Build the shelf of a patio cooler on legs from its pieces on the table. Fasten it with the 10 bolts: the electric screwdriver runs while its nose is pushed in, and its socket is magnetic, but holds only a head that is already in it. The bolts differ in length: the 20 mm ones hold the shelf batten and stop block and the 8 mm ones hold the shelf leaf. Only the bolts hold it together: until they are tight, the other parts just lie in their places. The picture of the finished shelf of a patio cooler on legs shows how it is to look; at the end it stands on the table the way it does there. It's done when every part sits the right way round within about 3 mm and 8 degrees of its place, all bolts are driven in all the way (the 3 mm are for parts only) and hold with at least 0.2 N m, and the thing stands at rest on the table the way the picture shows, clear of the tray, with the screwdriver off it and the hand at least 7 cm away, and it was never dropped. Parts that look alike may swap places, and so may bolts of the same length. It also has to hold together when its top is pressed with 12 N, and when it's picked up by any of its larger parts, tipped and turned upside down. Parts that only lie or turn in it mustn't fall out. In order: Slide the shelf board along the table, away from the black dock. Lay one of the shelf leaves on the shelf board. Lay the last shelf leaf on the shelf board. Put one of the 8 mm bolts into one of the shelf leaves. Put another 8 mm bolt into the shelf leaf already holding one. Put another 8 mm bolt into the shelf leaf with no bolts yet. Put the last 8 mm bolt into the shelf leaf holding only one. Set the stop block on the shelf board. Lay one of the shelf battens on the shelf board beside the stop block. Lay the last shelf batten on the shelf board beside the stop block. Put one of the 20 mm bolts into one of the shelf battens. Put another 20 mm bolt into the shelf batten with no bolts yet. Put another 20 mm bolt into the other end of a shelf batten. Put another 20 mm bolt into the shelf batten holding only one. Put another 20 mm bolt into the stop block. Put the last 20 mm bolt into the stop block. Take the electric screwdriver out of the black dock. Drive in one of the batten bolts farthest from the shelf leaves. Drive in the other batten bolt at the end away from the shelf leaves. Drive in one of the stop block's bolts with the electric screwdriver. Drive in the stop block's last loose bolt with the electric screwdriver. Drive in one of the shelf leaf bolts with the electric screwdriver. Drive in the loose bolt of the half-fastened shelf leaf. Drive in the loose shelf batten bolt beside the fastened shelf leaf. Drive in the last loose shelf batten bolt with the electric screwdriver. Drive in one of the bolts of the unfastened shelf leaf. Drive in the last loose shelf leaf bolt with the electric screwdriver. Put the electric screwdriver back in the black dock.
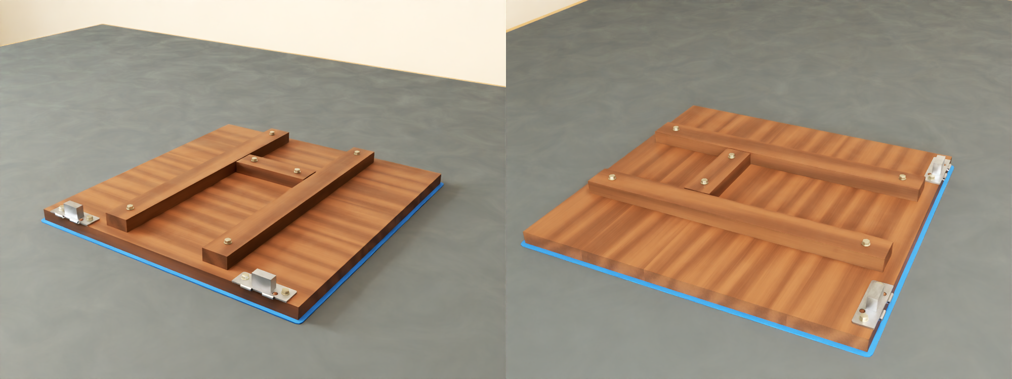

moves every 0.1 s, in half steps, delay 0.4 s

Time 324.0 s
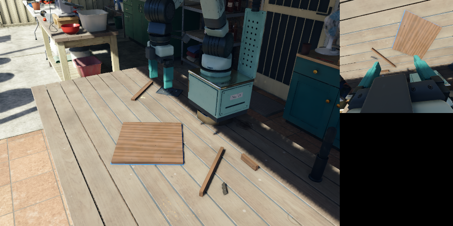C530 R489594465500600500450500587094e529508530

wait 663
R502502504
R508510512
R517522522500502500500
R527542533500506498500
R533560543500510496500
R535574547500516494500
R535582547502520492500
R531588545502522492500
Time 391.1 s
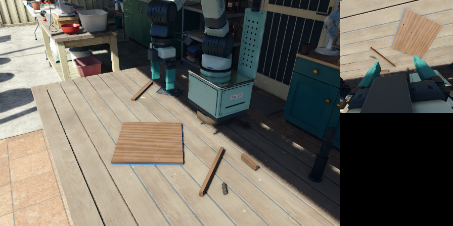C530 R491597468500600500451500587094e530508532

R531594543502522494500
R531592541502520494500
R533592541502520492500
R529592543502522492500
R527594545502522494500
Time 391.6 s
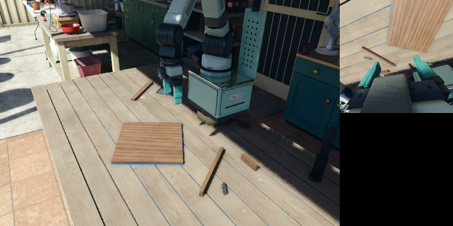C530 R500618480506600500465502594094e530507533

R529594541502520494500
R533594537504520492500
R531594537504520492500
R527594537504518494500
R521592532502512496500
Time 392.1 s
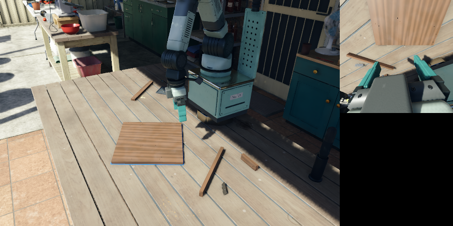C530 R509645492513599500486502599094e521515524

R517588526502508498500
R510570514500506498500
R504550504
R500532498
R500520498
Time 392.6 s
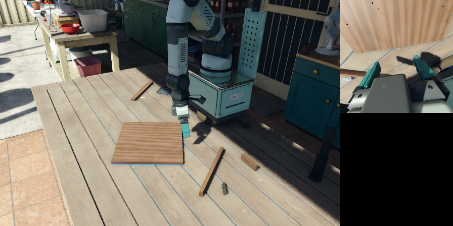C530 R515670500518598501499499600094e506532513

hold
R500502500
hold
hold
hold
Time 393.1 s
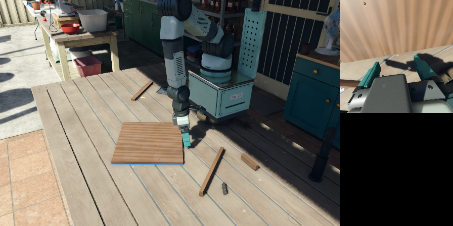C530 R516678501518598501501499600094e501540510

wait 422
R498502500
R498510504
R496516508
R494516504
R494514500500500502500
R492508500
R490504500
R488500500
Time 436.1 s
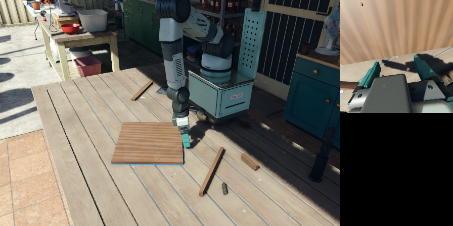C530 R516680501518598500501499600094e499542510

R482500498
R472500499
R460500499
R448502499
R442502501
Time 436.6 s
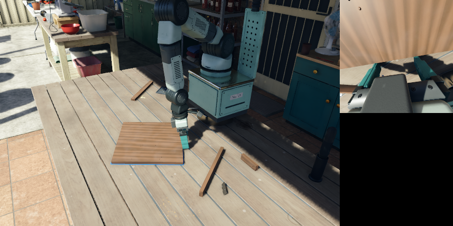C530 R514682501518598501501499600094e498543510

R440502503
R440500503498502508500
R440500501
R440502501
R440502501
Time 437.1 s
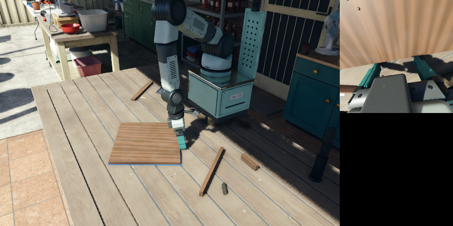C530 R511682501521598501500499600094e495544512

R440502501
R438502501
R438502503
R440502503
R444504503
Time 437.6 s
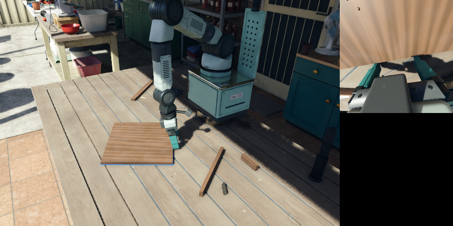C530 R502682501522598501500499600094e492544515

R452504501
R456504501
hold
R468504503
R478504503
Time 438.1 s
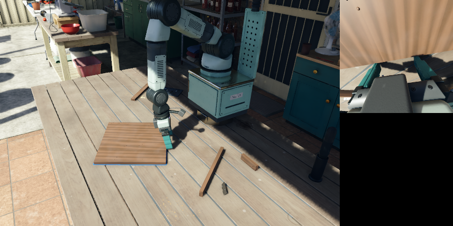C530 R496682501522597501500499600094e491545517

R484504504
R490504504
R494502504
R496502504
hold
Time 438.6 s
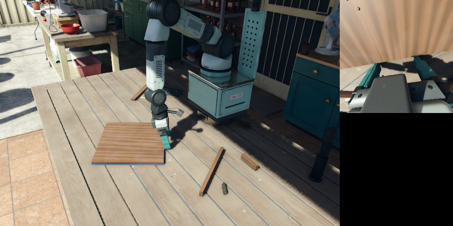C530 R494682501521598501500499600094e491545517

hold
hold
hold
hold
hold
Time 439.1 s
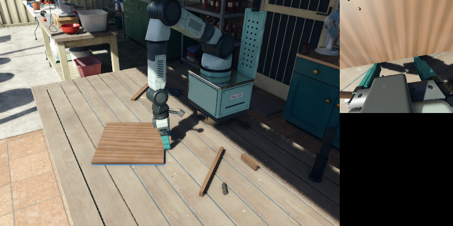C530 R494682501518598500500500600094e491545516

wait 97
R496494502
R498478504
R494460512502502502460
R489452530502504500460
R481456552500506500460
R470464575502508500460
R458474589502512502460
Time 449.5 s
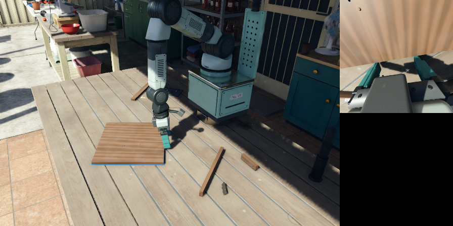C530 R494679502518598500501500600094e493541518

R454484597502516502470
R454490603504520504500
R458492603504522502500
R460492601504524502500
R462494605504526504500
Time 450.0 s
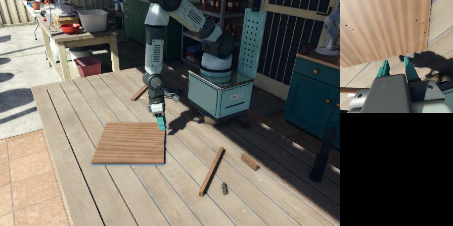C530 R487670519517599500509499600028e490532534

R468496605504526504500
R471496607504526504500
R475498607504526504500
R477498609504526504500
R479498615504528504500
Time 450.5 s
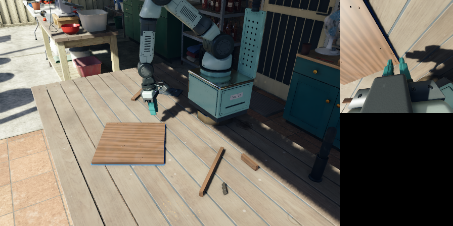C530 R476668547514599500530496595020e485530553

R483496610504526504500
R487496610504526504500
R491498610502526504500
R497500612502526504500
R499500612502526504500
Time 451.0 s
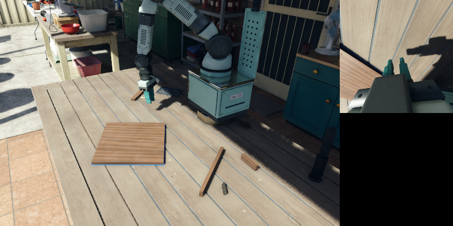C530 R470667576511599500552495585020e483529572

R501500614502526504500
R501500614502526504500
R505500614502526504500
R509500612502526504500
R515502614502528504500
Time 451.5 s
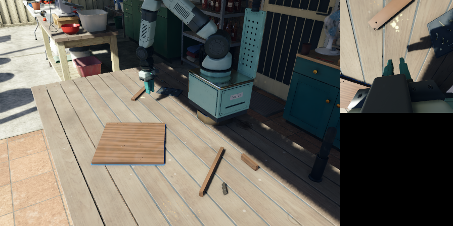C530 R469667602508600499569495572020e486530588

R517504612502528504500
R521504608502526504500
R523504607502524504500
R525506607500522504500
R526510603500518502500
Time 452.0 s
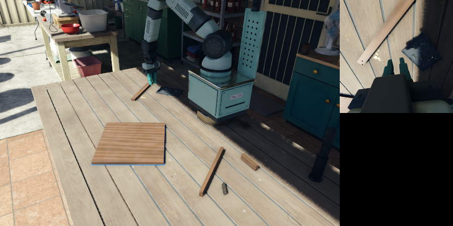C530 R472667634504600499586497551020e493535610

R528516601500516502500
R530524597502512502500
R528530583502508502500
R519534558
R511534534500502500500
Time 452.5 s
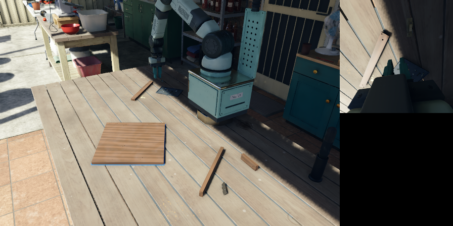C530 R478669662501600499594499533020e500542626

R504528516
R500518504
R498512500
R498506500
hold
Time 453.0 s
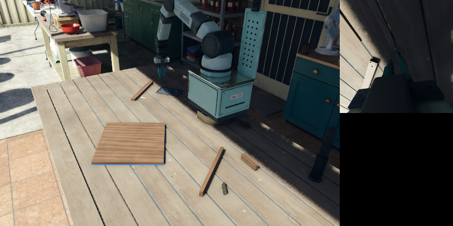C530 R484677678500600499596500528020e503553635

hold
hold
hold
hold
hold
hold
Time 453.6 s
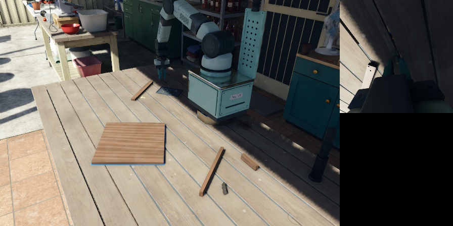C530 R483679678500600500596500528020e502554635

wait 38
R500502500
R498510504
R498518508
R498520506
R498514504
hold
hold
R500500500500500500480
hold
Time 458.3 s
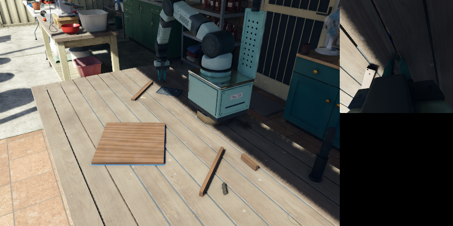C530 R483682680500600500596500528020e502557636

hold
hold
hold
hold
hold
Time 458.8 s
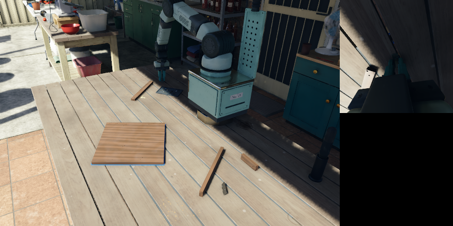C530 R483683680500600500596500528008e502557637

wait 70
R502488500e508490502
R502472502
R496456490
R487448468500498500500
R477452441500492500500
R466464419500488500500
R462476403500484500500
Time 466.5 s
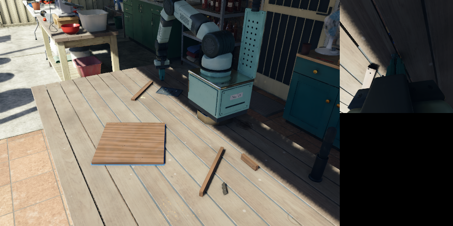C530 R483679680500600500596500528007e503555636

R462484399500478498500
R464492401498474498500
R462494397498470500500
R462496399500470500500
R462496397500470500500
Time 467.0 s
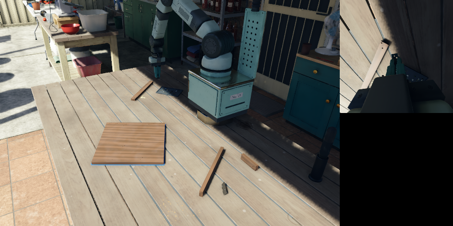C530 R475669658500600500592500539007e498541622

R462496397500470500500
R464494399498468500500
R462494399498468500500
R462494403500470500500
R460494397500470500500
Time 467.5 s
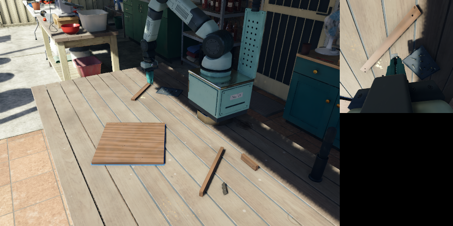C530 R465668635500600500580500560007e492536611

R460494397500468500500
R460496397500468500500
R457498395500468500500
R460498399498470500500
R462498397498470502500
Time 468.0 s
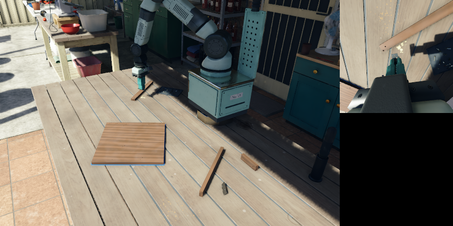C530 R455666608500600500560500580007e485533594

R463500395500468502500
R464502397500468500500
R462504399500470500500
R460504401500470500500
R460506403500474500500
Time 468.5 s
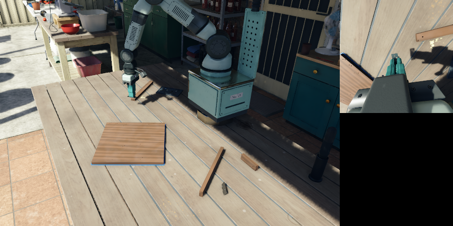C530 R444666581500600500535500594007e480534577

R462510403500478500500
R464516405498482500500
R468524413498486500500
R476532437500492502500
R485538462500496502500
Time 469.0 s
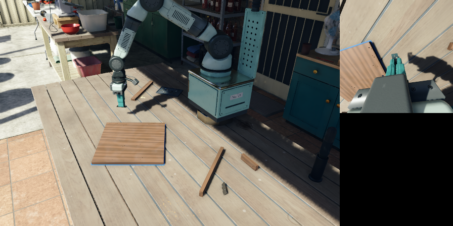C530 R434667555500600500509500600007e477538560

R492536484
R498526496
R500516500
R498508500
R498504500
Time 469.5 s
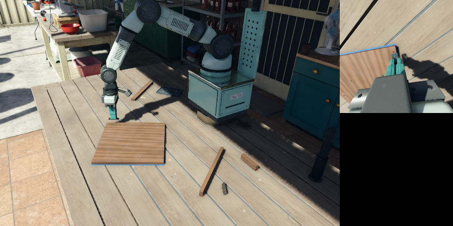C530 R427675538500600500500500600007e473548549

hold
hold
hold
hold
hold
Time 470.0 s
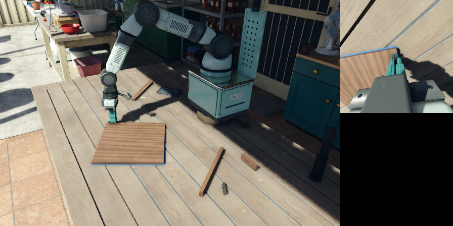C530 R427678538500600500500500600007e472552548

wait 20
R500502500
R500504500
R500506500
R500508500
R500506500
R500504498
hold
R500502500
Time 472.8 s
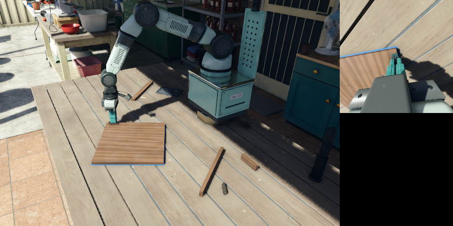C530 R427679538500600500500500600007e471552548

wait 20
R500502500500500500515
R500502500500500500509
hold
hold
hold
hold
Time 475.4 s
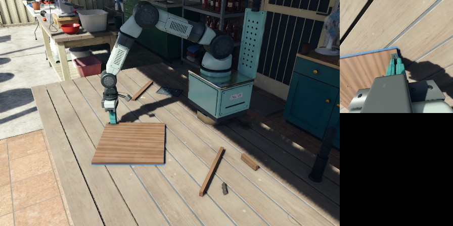C530 R427680538500600500500500600007e471553548

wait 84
R500488500
R502474500500500500540
R514460490500500500540
R529452477500500500540
R547454457500500502540
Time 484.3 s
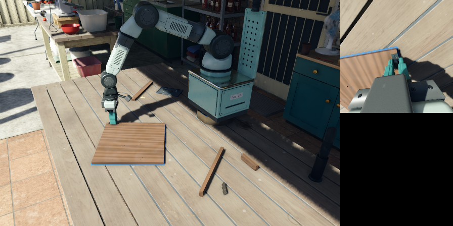C530 R427679538500600500500500600016e471552548

R563466442500500504530
R574478430500500506500
R578486428500500506500
R578492428500498508500
R578494430500498508500
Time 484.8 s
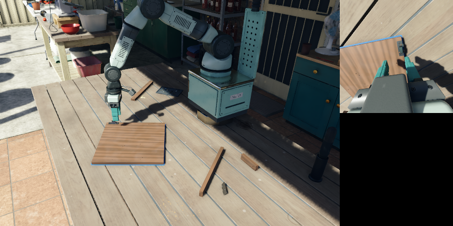C530 R434669531499600500500500600054e477543545

R580496430500500510500
R580496432500500510500
R580496430498500510500
R580494430498500510500
R580494432500500510500
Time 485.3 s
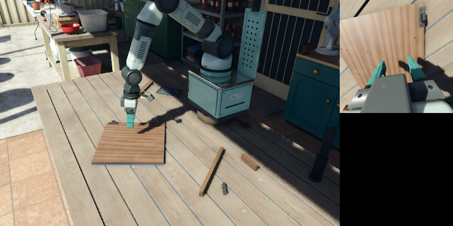C530 R457666511490600500500500600063e493533525

R580494430500498510500
R584496428500498510500
R584498426500500510500
R580500428500500510500
R578502426500498510500
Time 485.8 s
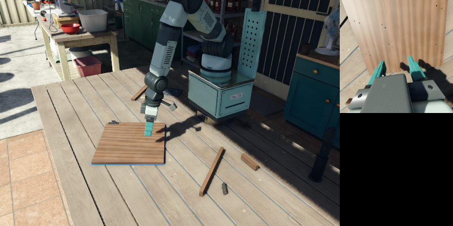C530 R477665493481598499499501600063e515531507

R576502428500498510500
R578500432500500510500
R578500432500500510500
R582504428500500510500
R578506428500500510500
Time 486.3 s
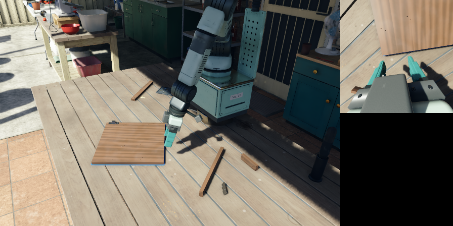C530 R499665473472596499498500600063e546535493

R576504426498498510500e596544498
R578504426498498510500
R578506428500500510500
R576510432500500510500
R578512432500498508500
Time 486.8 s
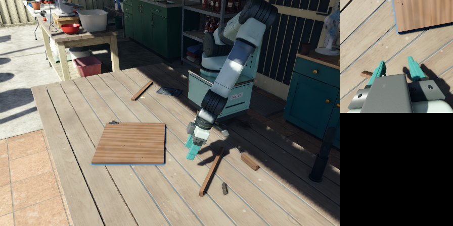C530 R519665454464593499498500600063e575546490

R574518436500498506500
R573528438
R557534453498500502500
R535536471498500502500
R518534484
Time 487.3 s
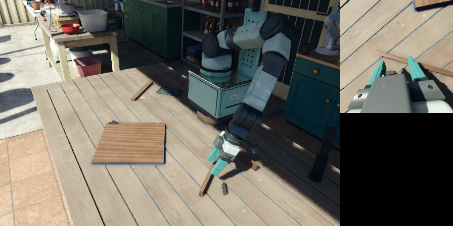C530 R539668436457590499498500600063e594561490

R506526494
R500516498
R500510498
hold
hold
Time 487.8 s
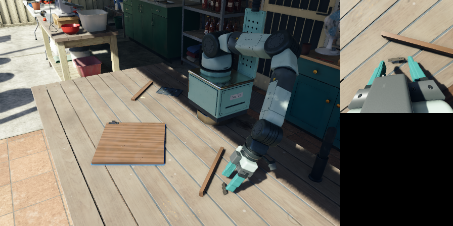C530 R548676429455589499498500600063e597572488

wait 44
R500506500500502500500
R500520500500506500500
R500528500500506500500
R500524498500504500500
R500512498
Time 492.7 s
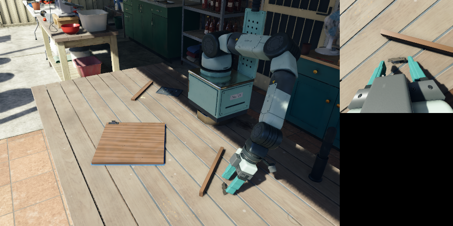C530 R548677428455589499498500600063e597573488

R500506500
hold
hold
R500500500500500500460
R500500500500500500460
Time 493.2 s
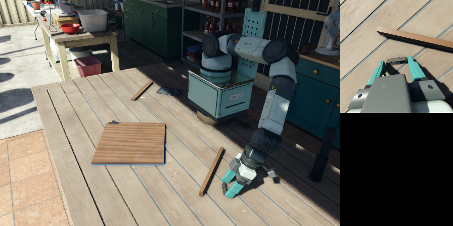C530 R548682428455589500501500600063e596578487

R500500500500500500460
R500500500500500500460
R500500500500500500490
R500500500500500500490
R500500500500500500490
hold
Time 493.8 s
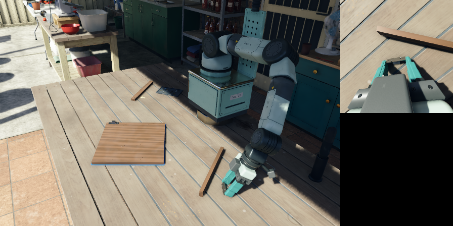C530 R548682428455589501501500600051e596578487

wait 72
R500496500
R500482498
R496466500
R488450512500498494500
R481446530500496488500
R469454553501490476500
R462470569503486464500
R456480577505484456500
